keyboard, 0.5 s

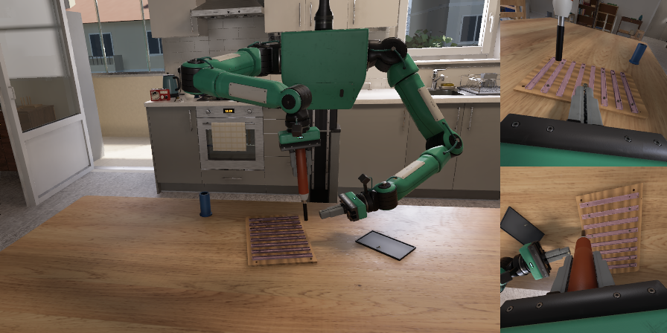R 135 355 1001, 9 100 0, -100 9 -4, 29. L 214 526 1061, -97 21 -12, -13 -1 99, 2. Base. Camera 606, -1 32 95, 100 4 0

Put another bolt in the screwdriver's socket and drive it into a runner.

R> d59 r16 w58 j4 x29 L> x2
